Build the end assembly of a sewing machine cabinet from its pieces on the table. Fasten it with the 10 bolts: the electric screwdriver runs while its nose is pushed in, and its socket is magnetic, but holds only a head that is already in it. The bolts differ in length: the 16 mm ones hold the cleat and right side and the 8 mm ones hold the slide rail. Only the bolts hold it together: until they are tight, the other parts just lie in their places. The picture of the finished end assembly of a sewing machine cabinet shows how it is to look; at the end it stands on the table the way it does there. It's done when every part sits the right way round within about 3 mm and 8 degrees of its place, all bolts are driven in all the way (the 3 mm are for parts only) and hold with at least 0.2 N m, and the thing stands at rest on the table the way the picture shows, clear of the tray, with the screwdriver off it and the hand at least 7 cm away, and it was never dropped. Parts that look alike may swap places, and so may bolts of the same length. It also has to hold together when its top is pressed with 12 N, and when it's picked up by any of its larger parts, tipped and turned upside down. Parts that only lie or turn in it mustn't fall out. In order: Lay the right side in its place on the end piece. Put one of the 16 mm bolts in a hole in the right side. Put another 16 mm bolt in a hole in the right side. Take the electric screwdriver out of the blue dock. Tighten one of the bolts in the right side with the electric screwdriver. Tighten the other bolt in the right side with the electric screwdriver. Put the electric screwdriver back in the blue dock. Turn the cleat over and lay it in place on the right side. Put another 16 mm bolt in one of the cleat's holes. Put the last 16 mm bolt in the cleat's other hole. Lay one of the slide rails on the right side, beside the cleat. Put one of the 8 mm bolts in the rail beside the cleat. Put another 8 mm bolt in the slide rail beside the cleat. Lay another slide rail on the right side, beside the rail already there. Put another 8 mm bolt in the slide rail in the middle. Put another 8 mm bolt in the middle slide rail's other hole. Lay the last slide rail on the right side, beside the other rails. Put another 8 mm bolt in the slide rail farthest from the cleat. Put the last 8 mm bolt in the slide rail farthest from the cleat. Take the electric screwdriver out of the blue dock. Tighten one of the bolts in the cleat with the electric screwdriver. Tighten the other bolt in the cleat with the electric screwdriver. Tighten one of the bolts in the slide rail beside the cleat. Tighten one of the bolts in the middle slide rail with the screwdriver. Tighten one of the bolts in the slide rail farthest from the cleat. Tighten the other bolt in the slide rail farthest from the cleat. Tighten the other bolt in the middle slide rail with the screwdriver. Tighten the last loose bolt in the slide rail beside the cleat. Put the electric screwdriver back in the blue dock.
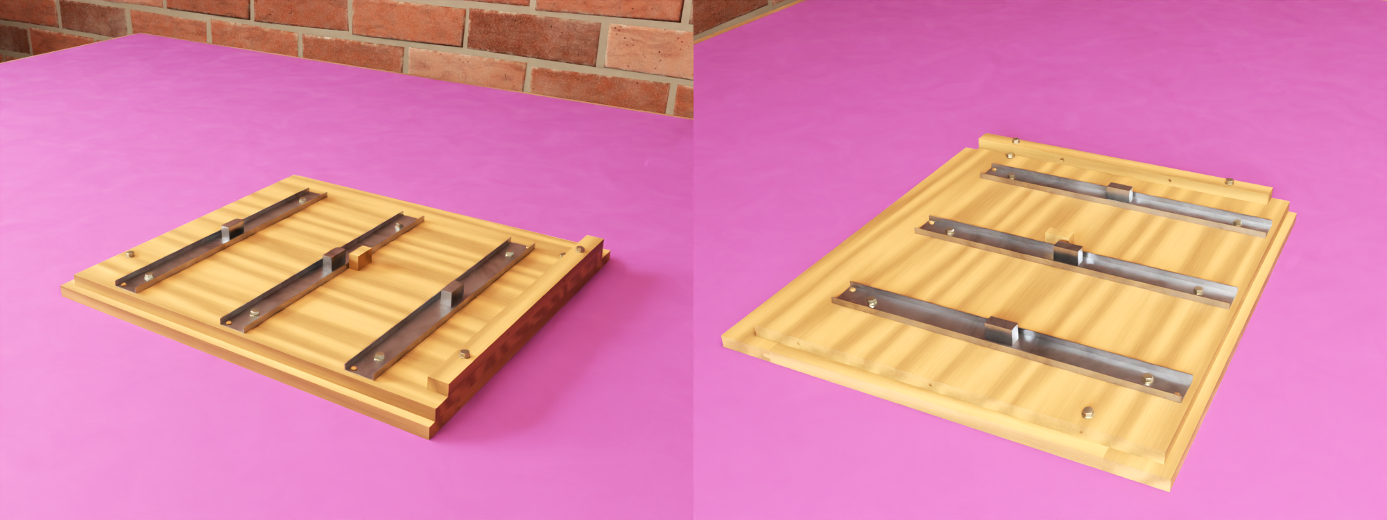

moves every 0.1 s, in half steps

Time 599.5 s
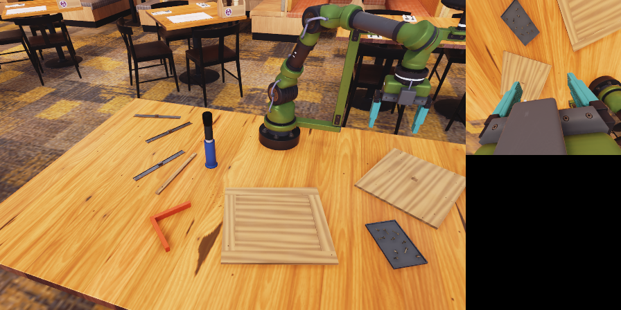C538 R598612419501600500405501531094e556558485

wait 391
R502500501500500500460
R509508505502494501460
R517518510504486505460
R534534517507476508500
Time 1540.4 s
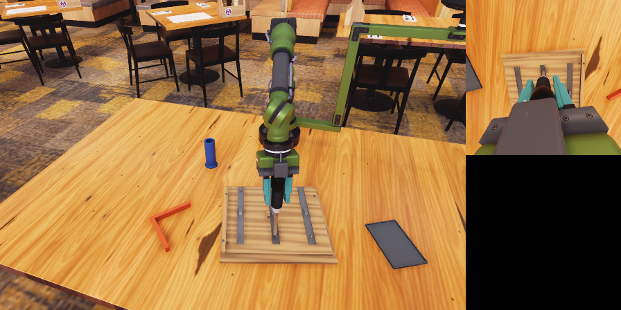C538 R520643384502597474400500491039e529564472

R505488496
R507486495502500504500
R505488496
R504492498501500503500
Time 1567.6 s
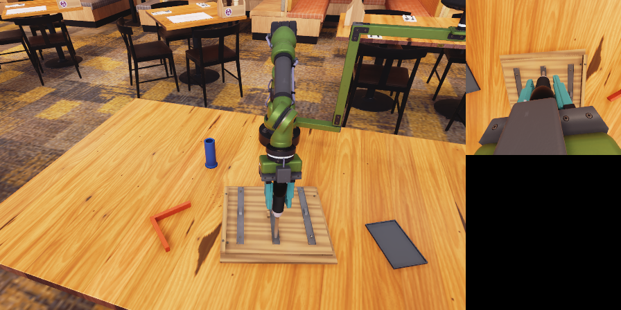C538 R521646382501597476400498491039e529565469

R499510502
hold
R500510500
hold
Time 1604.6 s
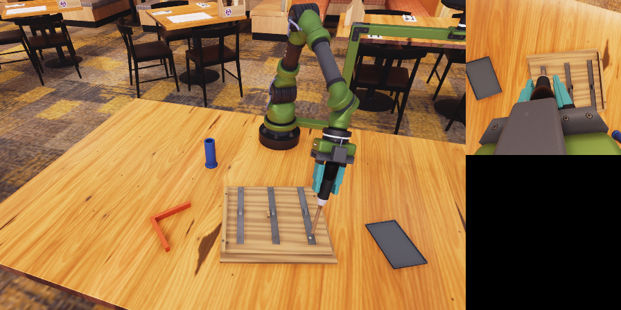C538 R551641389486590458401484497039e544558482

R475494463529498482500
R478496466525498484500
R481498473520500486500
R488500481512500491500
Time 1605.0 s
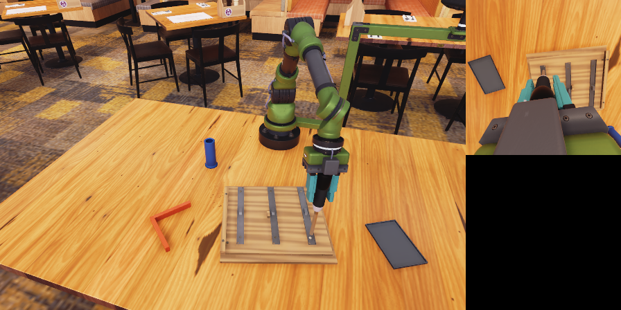C538 R546640382498597476400497495039e539564470

hold
hold
hold
hold
hold
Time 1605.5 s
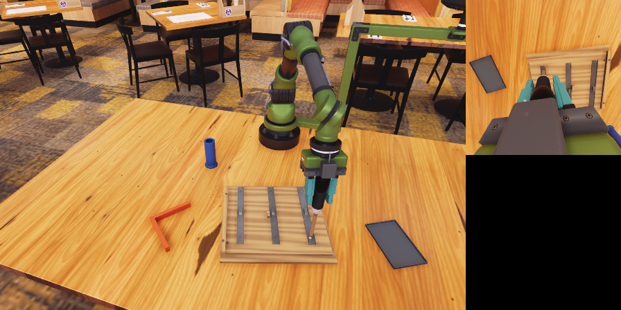C538 R545641381500598478400498494039e539565468

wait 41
R501500503
R501508505
R501512505
R501512503
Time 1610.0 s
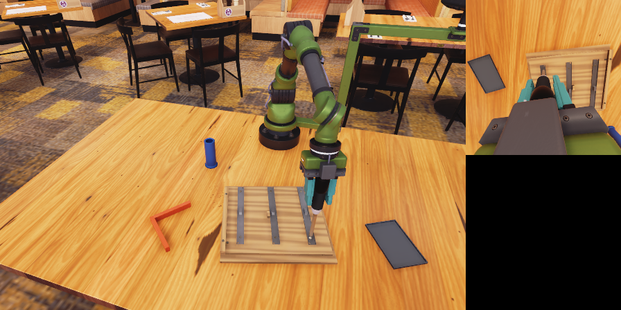C538 R545642382499598478400498494039e539565469

R500510500
R500508500
R500504500
R497500501
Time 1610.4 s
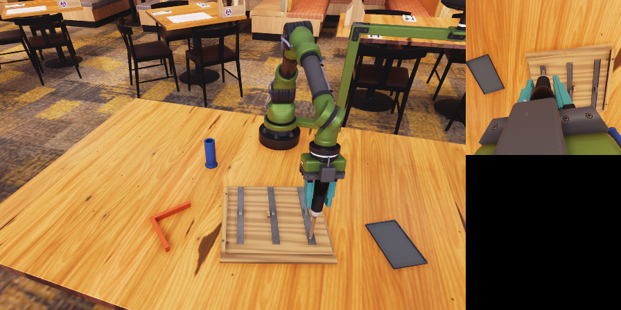C538 R545644382499598478400498494039e539565468

R496500502
R498498503
hold
R501498503
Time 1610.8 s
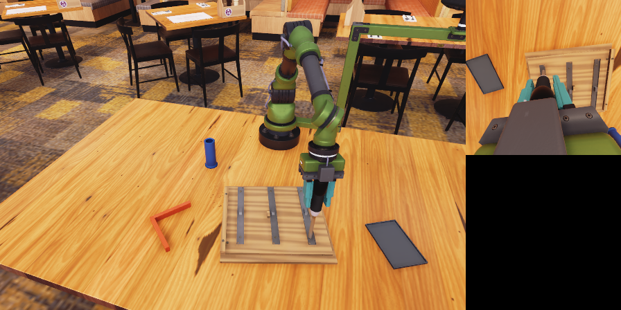C538 R545644382500598478400498494039e539565469

hold
R501500503
R501500503
R501498503
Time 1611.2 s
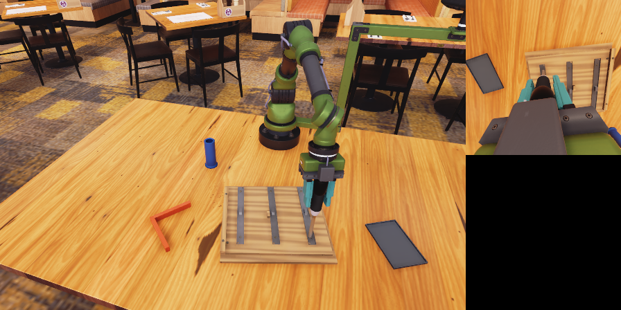C538 R545644383500598478400498494039e539565469

R501498503
R501498503
hold
R502498501
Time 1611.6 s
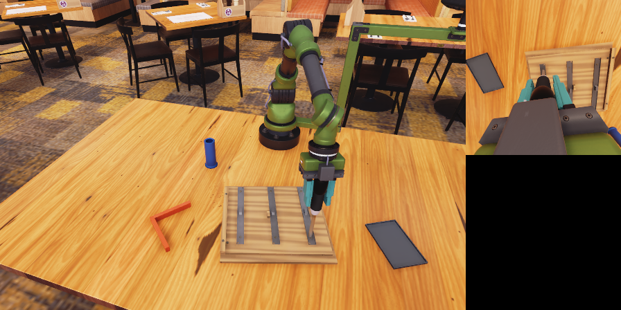C538 R545644383500598478400498494039e539565469

R502498501502500501500
R503498502
hold
hold
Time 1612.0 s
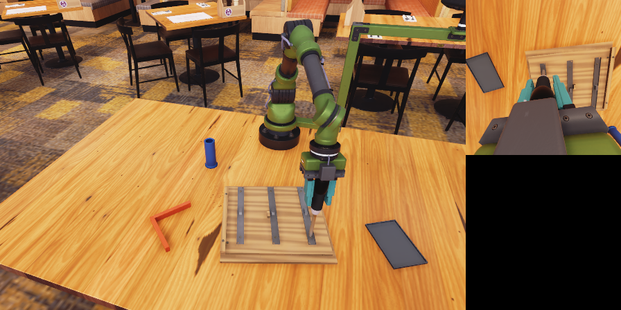C538 R546644383499598478400498494039e539565469

R501500498
R503500499
R503498499
R503494499
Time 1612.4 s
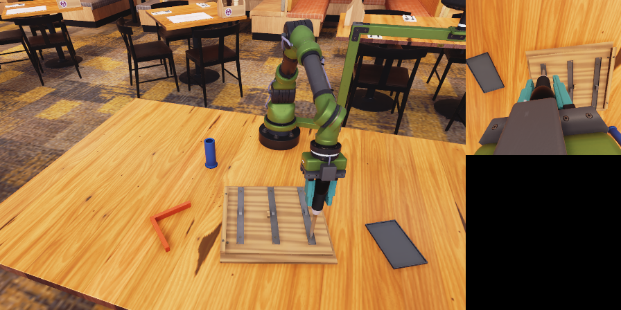C538 R546644383499598479400498494039e539565469

R501492498
hold
R500496500
hold
hold
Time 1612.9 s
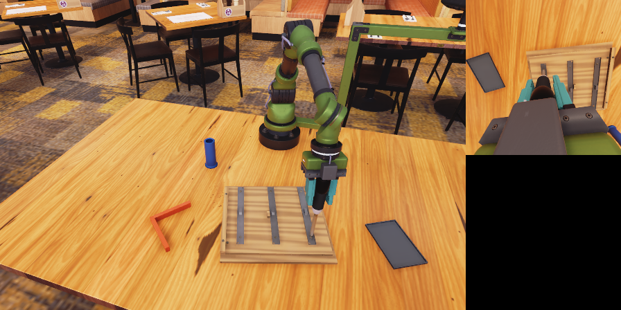C538 R546643383499598479400498494039e539565469

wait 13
R500494500
R498490499
R498488499
R498488499
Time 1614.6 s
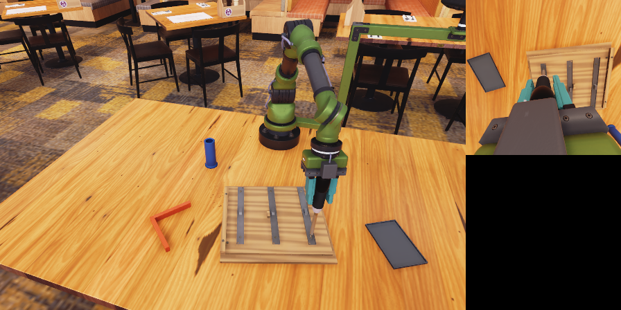C538 R546642383499598479400498494039e539565469

R499490497498500499500
hold
hold
hold
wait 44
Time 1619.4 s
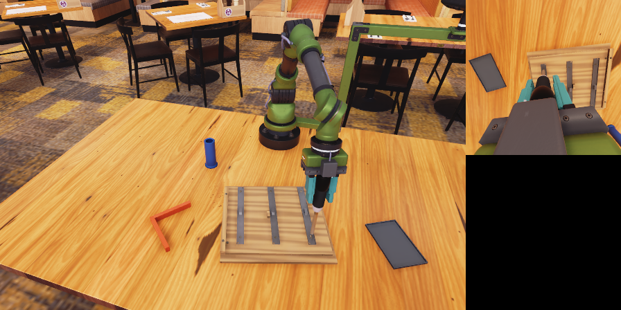C538 R546641383500598478400498494039e539564470

R501498505496496502500
R505498512491490504500
R510496519487484506500
R511498525483478509500
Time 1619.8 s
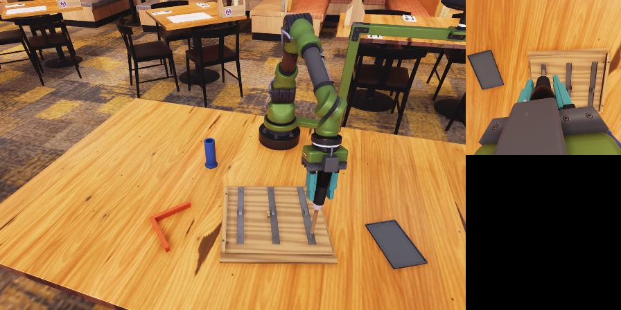C538 R547641385498596471401494486039e539562474

R512498528481474510500
R511500529479474509500
R508502530479474509500
R505504531480474511500
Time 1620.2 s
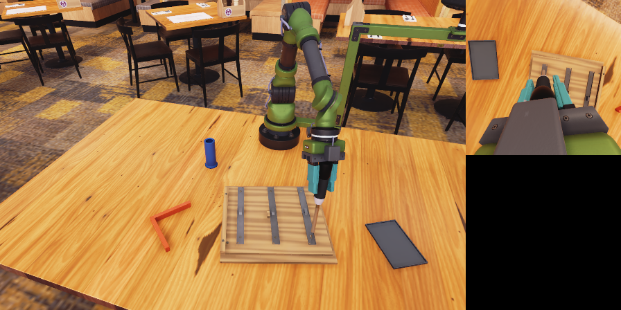C538 R549641391499590456406483469039e539556485

R504504530480476511500
R504506530481476510500
R502508529481474510500
R499510530478474510500
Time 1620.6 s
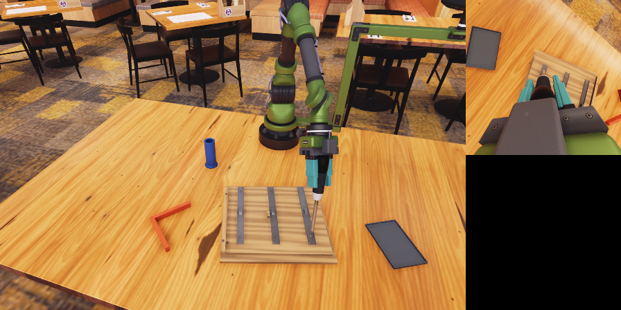C538 R550643398502582443415471456039e539553494

R497512529478474510500
R497514529480476511500
R498512524483478509500
R501510519487482506500
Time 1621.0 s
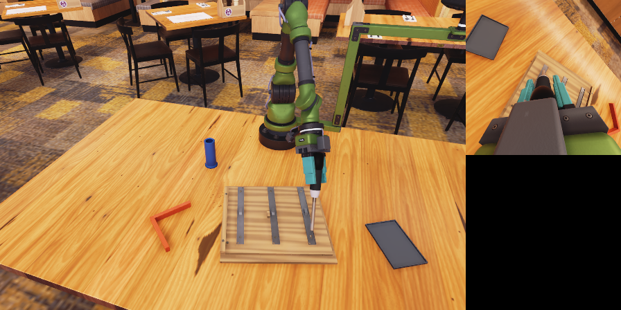C538 R549646403507573432426458447039e540552500

R498506511491490504500e510500506
hold
hold
hold
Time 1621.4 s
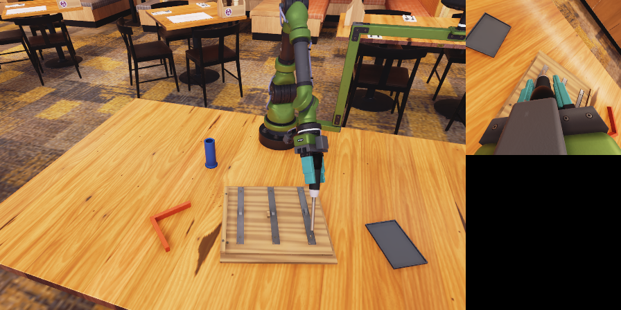C538 R549647404508571431428456446039e540552501

hold
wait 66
R500500500
R497504498
R496508495
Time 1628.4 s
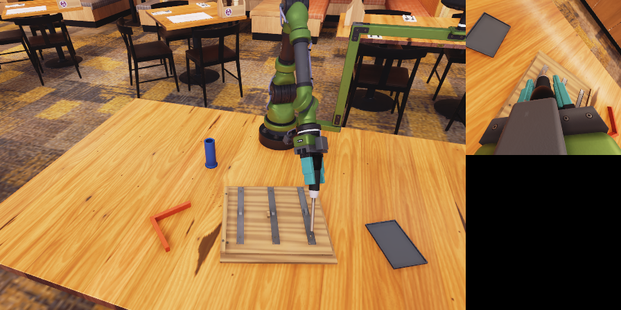C538 R549647404508571430428456446039e541552500

R496510495
R499508495
R500506496
R498502496
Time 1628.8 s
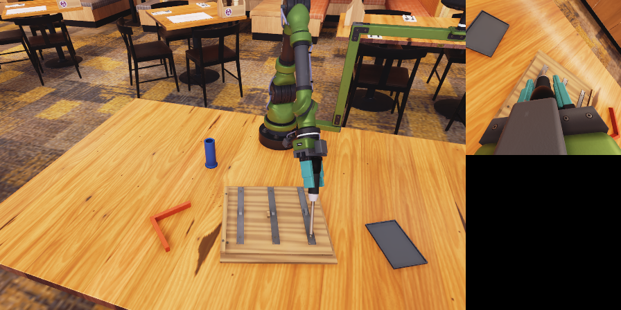C538 R549649402508571430428456446039e541553497

R498500499
hold
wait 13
R501500498
R501502498
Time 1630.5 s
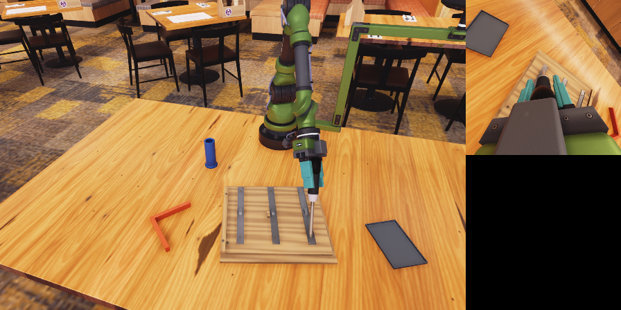C538 R548649402508571430428456446039e541553497

hold
hold
hold
hold
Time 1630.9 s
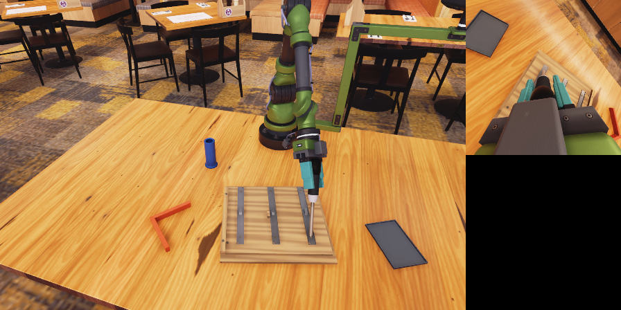C538 R548650402508571430428456446039e541553497

hold
hold
hold
hold
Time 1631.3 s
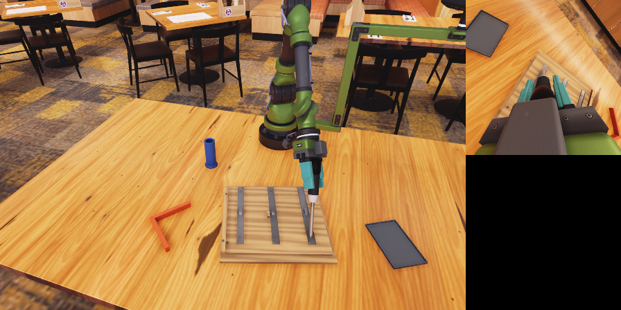C538 R548650402508571430428456446039e541553497

hold
hold
hold
hold
hold
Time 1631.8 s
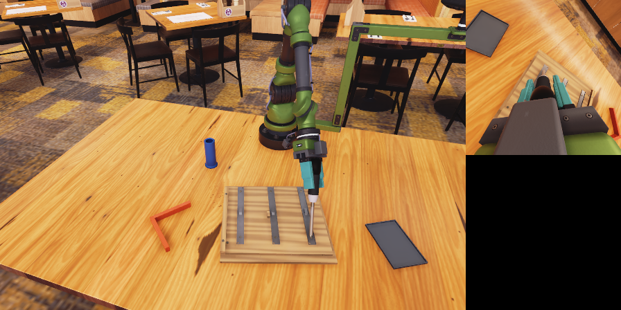C538 R548650402508571430428456446039e541553497

hold
hold
R500500500
hold
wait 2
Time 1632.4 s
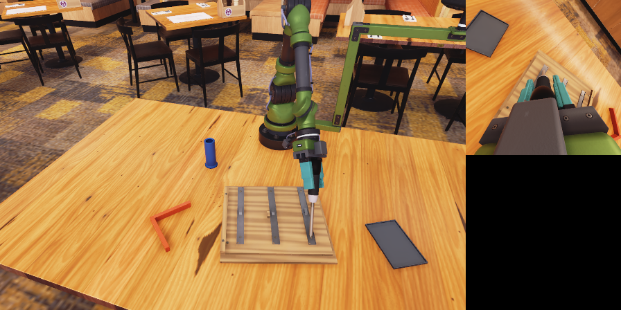C538 R548650402508571430428456446039e541553496

hold
hold
hold
hold
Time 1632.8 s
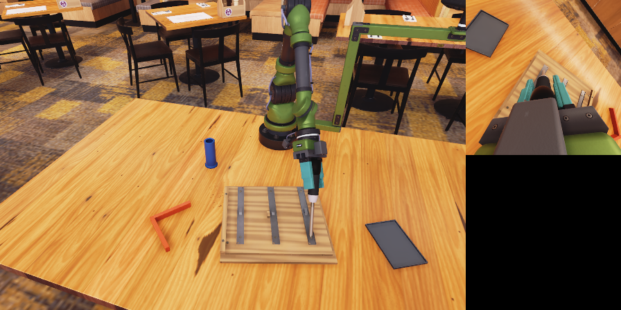C538 R548650402508571430428456446039e542553496

hold
hold
hold
hold
hold
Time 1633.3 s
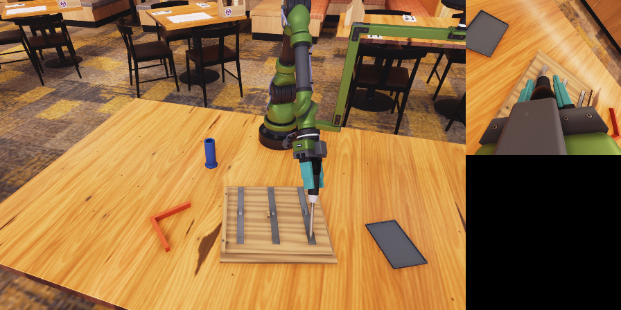C538 R548650402508571430428456446039e542553496

hold
hold
hold
hold
R503502499
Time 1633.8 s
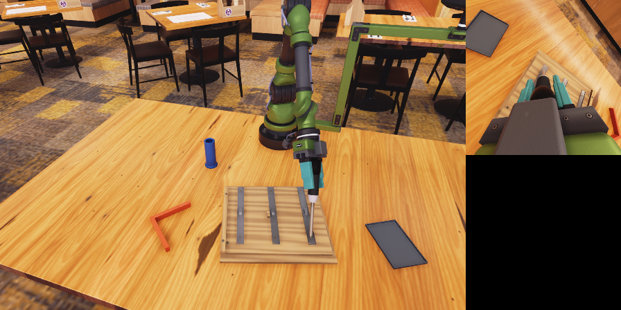C538 R548650402508571430428456446039e542553496

hold
hold
hold
hold
hold
